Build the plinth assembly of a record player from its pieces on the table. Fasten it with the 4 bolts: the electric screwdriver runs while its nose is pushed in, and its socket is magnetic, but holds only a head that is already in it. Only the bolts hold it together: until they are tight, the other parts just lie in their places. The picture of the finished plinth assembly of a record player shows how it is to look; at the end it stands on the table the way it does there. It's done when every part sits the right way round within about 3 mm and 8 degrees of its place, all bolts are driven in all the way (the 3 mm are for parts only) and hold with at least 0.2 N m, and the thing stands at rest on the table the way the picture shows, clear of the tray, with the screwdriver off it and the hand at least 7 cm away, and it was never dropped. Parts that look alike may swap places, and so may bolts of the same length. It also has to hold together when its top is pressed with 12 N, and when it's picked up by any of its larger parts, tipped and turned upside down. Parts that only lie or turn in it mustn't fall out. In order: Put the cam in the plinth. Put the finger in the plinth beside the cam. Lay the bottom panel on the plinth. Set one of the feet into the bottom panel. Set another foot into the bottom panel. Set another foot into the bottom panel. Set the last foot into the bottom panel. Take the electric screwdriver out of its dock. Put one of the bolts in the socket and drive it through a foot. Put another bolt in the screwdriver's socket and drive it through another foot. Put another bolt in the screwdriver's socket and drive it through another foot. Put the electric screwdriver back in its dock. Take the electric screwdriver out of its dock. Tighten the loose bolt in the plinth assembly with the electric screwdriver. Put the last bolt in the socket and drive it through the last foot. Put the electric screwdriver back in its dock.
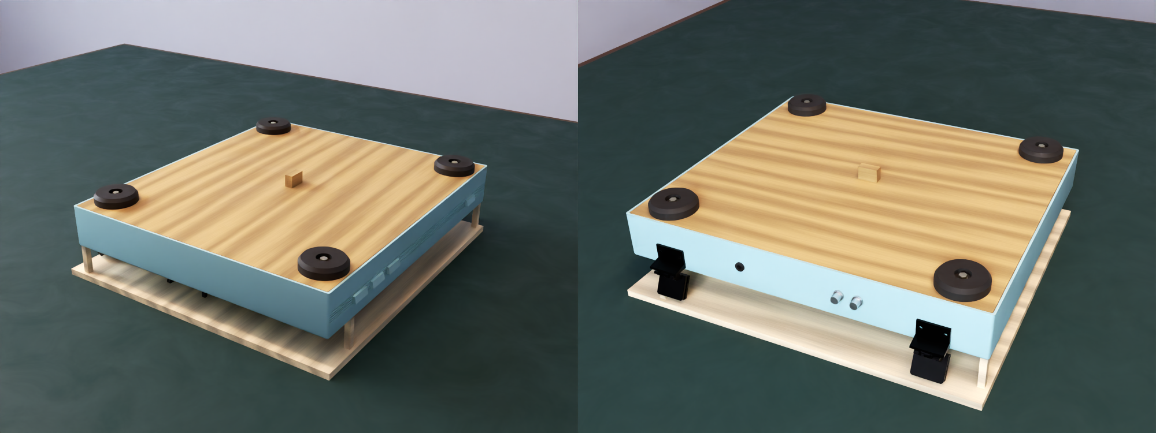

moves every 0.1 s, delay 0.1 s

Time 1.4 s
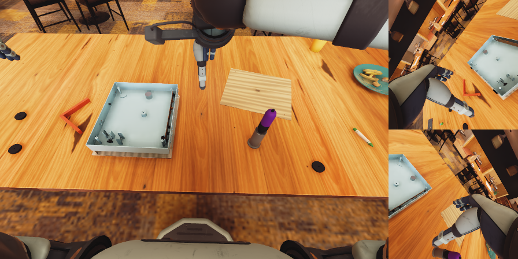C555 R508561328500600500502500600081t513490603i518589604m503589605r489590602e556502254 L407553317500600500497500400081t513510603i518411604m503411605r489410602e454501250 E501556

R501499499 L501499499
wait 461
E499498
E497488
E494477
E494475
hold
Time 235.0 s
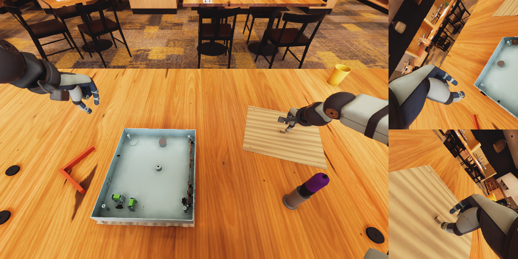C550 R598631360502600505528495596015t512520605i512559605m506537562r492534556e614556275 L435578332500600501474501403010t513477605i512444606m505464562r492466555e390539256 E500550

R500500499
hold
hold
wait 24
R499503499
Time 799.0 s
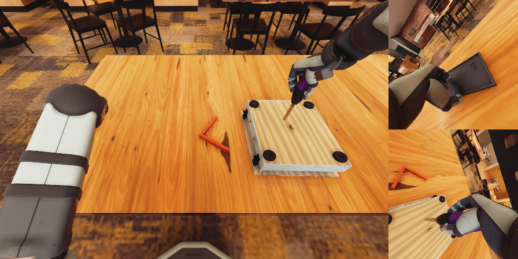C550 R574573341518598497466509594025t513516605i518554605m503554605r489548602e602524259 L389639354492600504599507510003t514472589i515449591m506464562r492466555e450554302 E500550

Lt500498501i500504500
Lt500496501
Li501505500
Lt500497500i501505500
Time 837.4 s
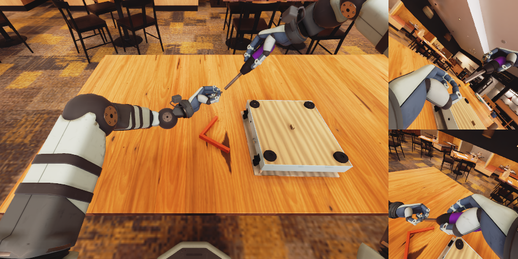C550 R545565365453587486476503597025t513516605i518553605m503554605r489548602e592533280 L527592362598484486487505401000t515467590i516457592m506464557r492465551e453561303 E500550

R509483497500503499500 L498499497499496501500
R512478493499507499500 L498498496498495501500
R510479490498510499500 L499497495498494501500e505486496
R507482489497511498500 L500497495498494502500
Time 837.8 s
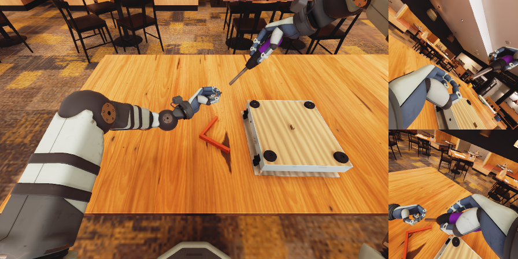C550 R549559364453587487480503598025t513516605i518553605m503554605r489548602e591530278 L526593361599485492492503400000t515467590i516457592m506464557r492465551e453557302 E500550

R505487491497509498500 L500498496498495502500
R502491494498506499500e497498500 L499498497498496501500
R500496497499503499500
R500498498
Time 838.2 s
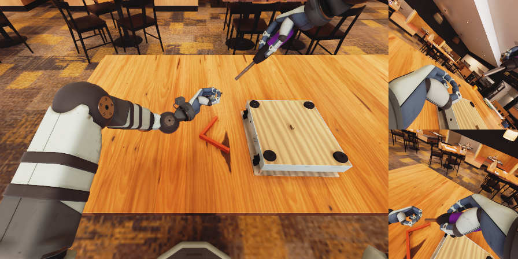C550 R551554362453588491493507600025t513516605i518553605m503554605r489548602e590526276 L526592361599488499499500400000t515467590i516457592m506464557r492465551e455552301 E500550

L499500499
hold
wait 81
Rm500490495
hold
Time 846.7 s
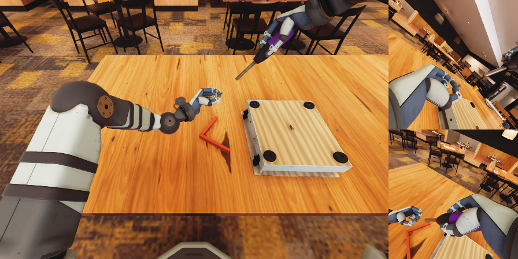C550 R551554361453588490494508600025t513516605i518553605m503554605r489548602e590526276 L526593361599488500500499400000t515467590i516457592m506464557r492465551e455552301 E500550

hold
hold
hold
R498499499t500521495
R496503499501498501500 L499499499501501500500
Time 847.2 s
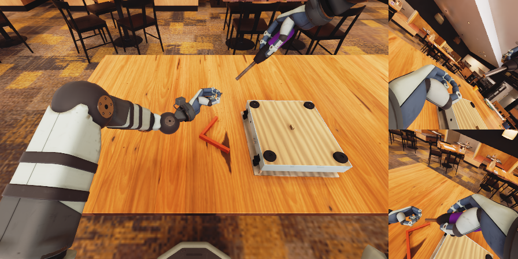C550 R551554361453588490494508600025t513516605i518553605m502554605r489548602e590526276 L526593361599488500500499400000t515467590i516457592m506464557r492465551e455552301 E500550

R494509500502495502500 L500499499501502499500
R492515502502492502500 L500500500502504498500
R489518504502490502500 L500499500502505497500
R488517504502491502500 L499500500502506497500
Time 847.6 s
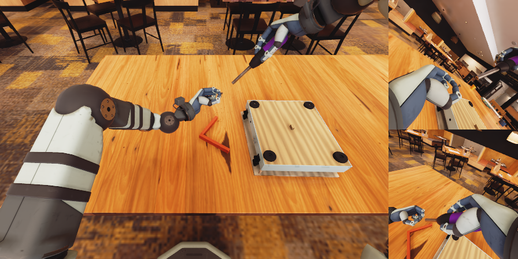C550 R549559363452587488485505599025t513516605i518553605m502554605r489548602e592529277 L527593361599486495496502400000t515467590i516457592m506464557r492465551e455554302 E500550

R490514501502493501500 L499499500502505497500
R491510499 L499499499502504498500
R492507498 L499498498501503499500
R494503498
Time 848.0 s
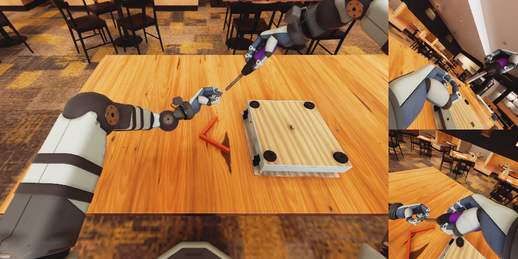C550 R545565363452587486477503597025t513516605i518553605m502554605r489548602e594533279 L527593361598483488489504401000t515467590i516457592m506464557r492465551e454559303 E500550

hold
Rt500521495
hold
hold
hold
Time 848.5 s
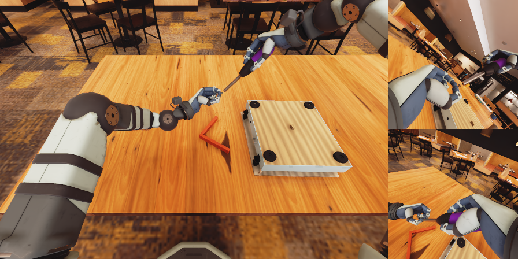C550 R544566364452587486477503597025t513516605i518553605m502554605r489548602e594534279 L527593361598483488488504401000t515467590i516457592m506464557r492465551e454560303 E500550

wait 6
Rt500521495
Lt501497499
hold
hold
hold
hold
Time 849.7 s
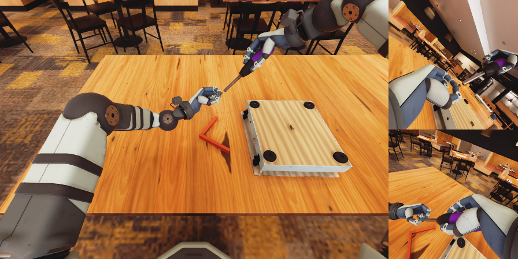C550 R544566364452587486477503597025t512516605i518553605m502554605r489548602e594534279 L527592361598483488488504401000t515467590i516457592m506464557r492465551e454560303 E500550

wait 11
Ri499490497m502489496
hold
hold
hold
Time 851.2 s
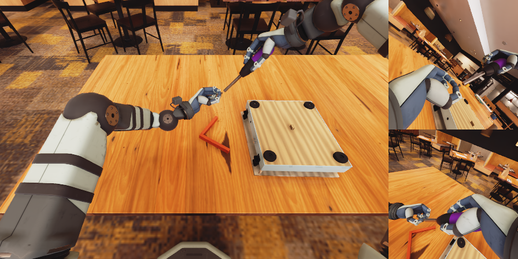C550 R544566364452587486477503597025t512516605i518553605m503554605r489548602e594534279 L527592361598483488488504401000t515467590i516457592m506464557r492465551e454560303 E500550

Rm501490495
L500499499501500500500
L501498500
Rm500490496 L501498501
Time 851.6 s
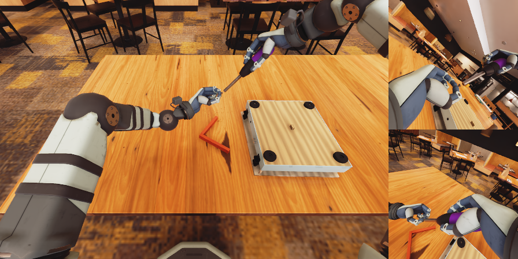C550 R544566364452587486477503597025t512516605i518553605m504554605r489548602e594534280 L527592361598483488488505401000t515467590i516457592m506464557r492465551e454560303 E500550

L501498501501501500500
L501499501
L501498500
Rt501521495
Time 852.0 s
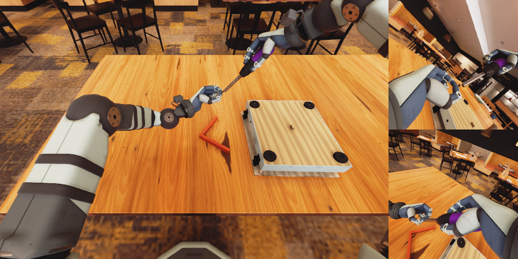C550 R544566364452587486477503597025t512516605i518553605m503555605r489548602e594534279 L528592362598483486487506401000t515467590i516457592m506464557r492465551e455561303 E500550

L500498499
L500499499
L501499499
Rt502521495 L501499499
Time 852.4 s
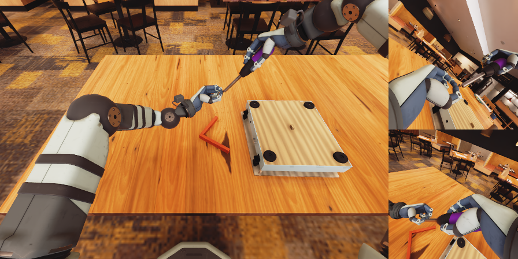C550 R544566363452587486477503597025t512516605i518553605m503555605r489548602e594534279 L528592362598483487487506401000t515467590i516457592m506464557r492465551e455561303 E500550

hold
L500499499
L500499499500499502500
L500498498498498508500
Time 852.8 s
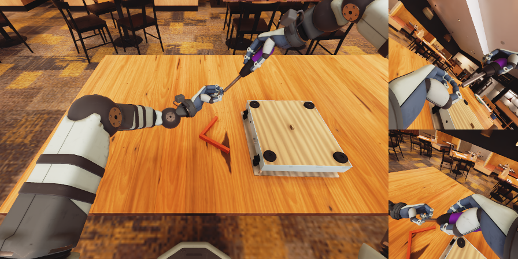C550 R544566364452587486477503597025t512516605i518553605m503554605r489548602e594534279 L529592362598484487487506401000t515467590i516457592m506464557r492465551e455561303 E500550

L499496497495498514500
L498495497494497516500
L497495497494497516500
L497495498495497517500t500497498
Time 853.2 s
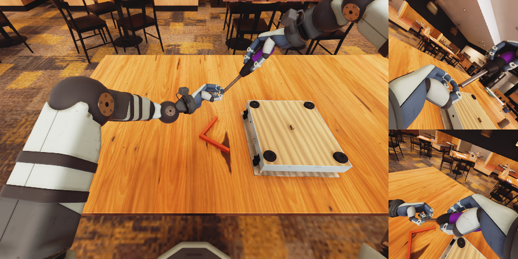C550 R544566363452587486477503597025t513516605i518553605m503554605r489548602e594534280 L529592362600502491491497400000t515467590i516457592m506464557r492465551e457549300 E500550

L497495498495497516500
L497495498495497514500
R499499498 L498497498496498510500
L498499498499499503500
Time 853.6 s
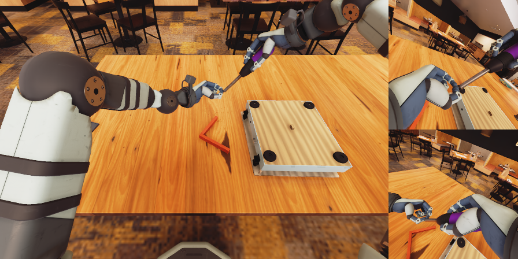C550 R544566364452587486477503597025t513516605i518553605m503554605r489548602e594534280 L528591362597523494497488401000t514467590i516457592m506464557r492465551e461536293 E500550

L497502498501500498500
L496503499
L496502499
hold
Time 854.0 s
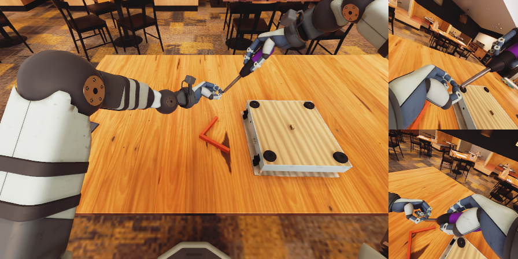C550 R544566363452587486477503597025t513516605i518553605m503554605r489548602e594534279 L527592362597522494497488401000t514467590i516457592m506464557r492465551e461535292 E500550

L499500498
hold
hold
hold
hold
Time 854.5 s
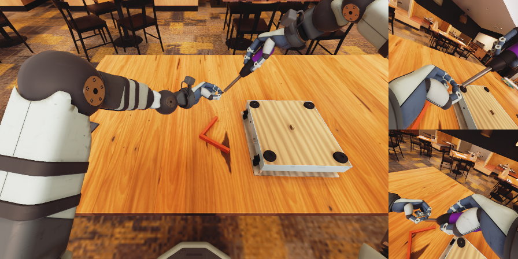C550 R544566363452587486477503597025t513516605i518553605m503554605r489548602e594534279 L527592362597522494497488401000t514467590i516457592m506464557r492465551e461535292 E500550

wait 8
Lt501498499
hold
hold
hold
hold
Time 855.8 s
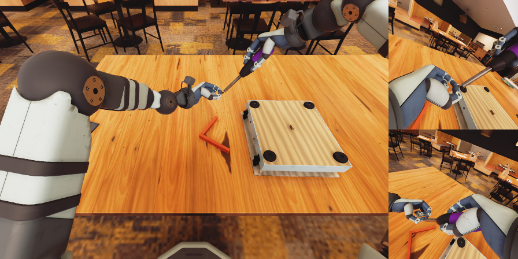C550 R544566363452587486477503597025t513516605i518553605m503554605r489548602e594534279 L527592362597522494497488401000t515467590i516457592m506464557r492465551e461535292 E500550

Lt500498499i501503498
hold
hold
hold
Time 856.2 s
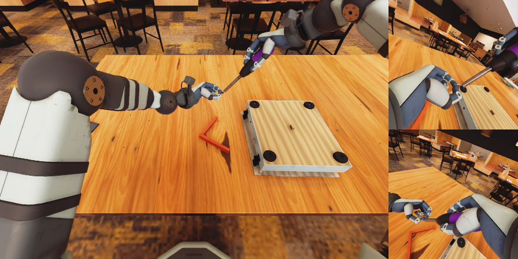C550 R544566363452587486477503597025t513516605i518553605m503554605r489548602e594534279 L527592362597522494497488401000t515467590i516457592m506464557r492465551e461535292 E500550

hold
hold
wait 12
Lt501498499
hold
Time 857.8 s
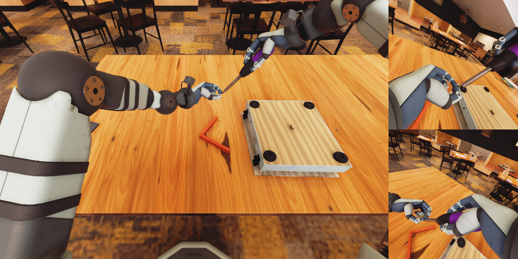C550 R544566363452587486477503597025t513516605i518553605m503554605r489548602e594534279 L527592362597522494497488401000t515467590i517457592m506464557r492465551e461535292 E500550

hold
hold
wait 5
Li500502499
hold
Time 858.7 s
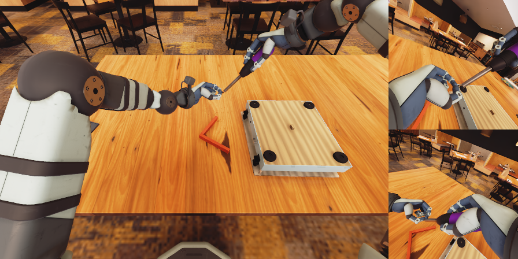C550 R544566363452587486477503597025t513516605i518553605m503554605r489548602e594534279 L527592362597522494497488401000t515467590i517457592m506464557r492465551e461535292 E500550

hold
hold
hold
hold
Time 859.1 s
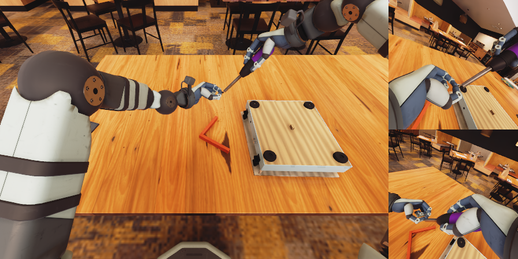C550 R544566363452587486477503597025t513516605i518553605m503554605r489548602e594534279 L527592362597522494497488401000t515467590i516457592m506464557r492465551e461535292 E500550

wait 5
L500499498500501496500
L500499498501502491500
L499500498501502487500
L499500499501502486500
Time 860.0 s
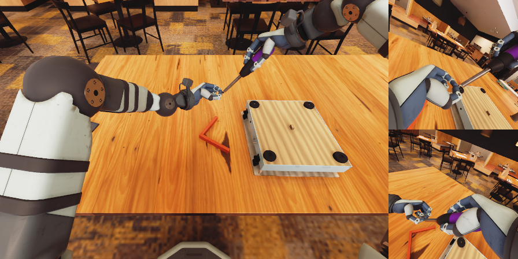C550 R544566363452587486477503597025t513516605i518553605m503554605r489548602e594534280 L527592361599514493494489401000t515467590i516457592m506464557r492465551e459538294 E500550

L500499498501503486500
L500499498502503486500
L500499498502502486500
L501500498501502486500
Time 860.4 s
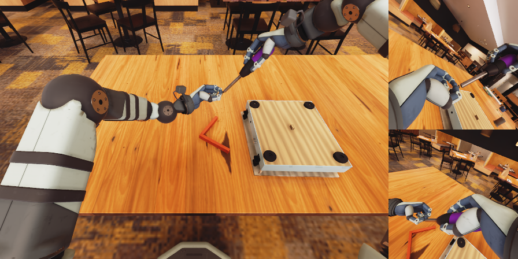C550 R544566363452587486477503597025t513516605i518553605m503554605r489548602e594534279 L528591361599494489489493401000t515467590i516457592m506464557r492465551e455548299 E500550

L501499498501503485500
L501499497501503485500
L500499497501502489500
L500499498
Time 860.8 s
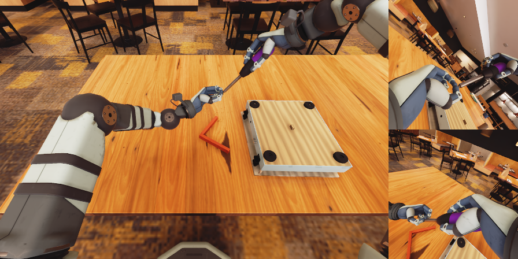C550 R544566363452587486477503597025t513516605i518553605m503554605r489548602e594534279 L528591361596474485484497401000t515467590i516457592m506464557r492465551e453560303 E500550

hold
L500499498500500499500
L500500499
L501500500
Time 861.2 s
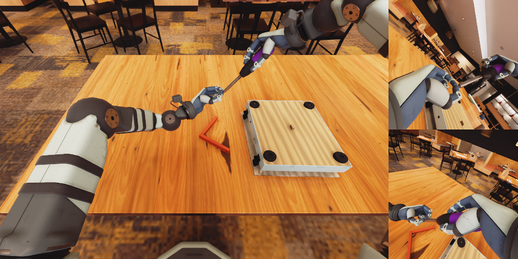C550 R544566363452587486477503597025t513516605i518553605m503554605r489548602e594534279 L528591361595472485483497401000t515467590i516457592m506464557r492465551e453563304 E500550

hold
L501499499
L500498499499499504500
Rt502522494 L500497499496498510500
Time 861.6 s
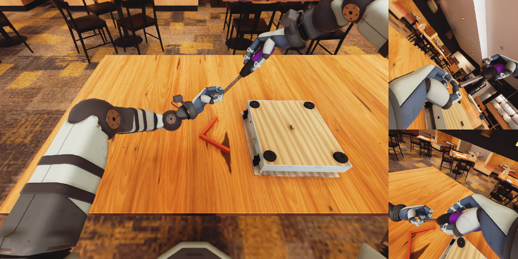C550 R544566363452587486477503597025t513516605i518553605m503554605r489548602e594534279 L529591361595472485484497401000t515467590i516457592m506464557r492465551e453564304 E500550

L498495498495497515500
L498495497495497517500e507459487
L498495497494497517500t501497499
L498495497494497517500
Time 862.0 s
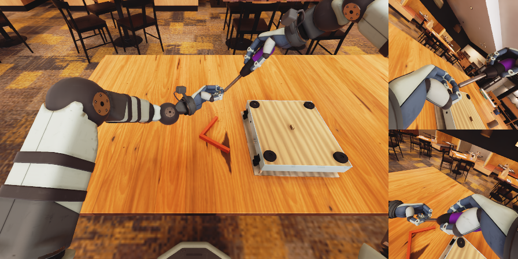C550 R544566363452587486477503597025t513516605i518553605m503554605r489548602e594534279 L529590361599492490489487401000t515467590i516457592m506464557r492465551e455550300 E500550

Ri500490496 L498495498495497515500
Rt501521495 L498495498495498513500
Rt500521495 L498497498497499508500
L498500498500500501500
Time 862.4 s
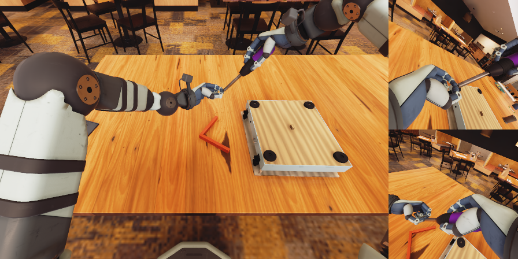C550 R544565363452587486477503597024t514517605i518553605m503554605r489548602e594534280 L528590361599512494497478403000t514467590i516457592m506464557r492465551e458536293 E500550

R498500499500500500500 L498503499501500497500
L497504500501500498500
L497502499
Ri499491497
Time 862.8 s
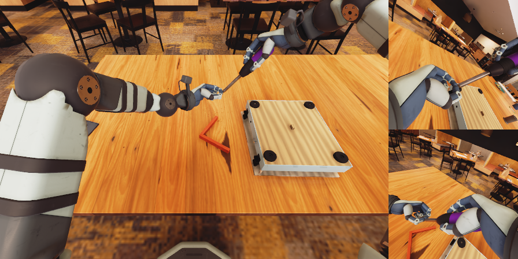C550 R544566363452586486477503597024t513516605i519552605m503554605r489548602e594534279 L528591361599510494496479402000t515467590i516457592m506464557r492465551e458537293 E500550

hold
hold
L499500499
hold
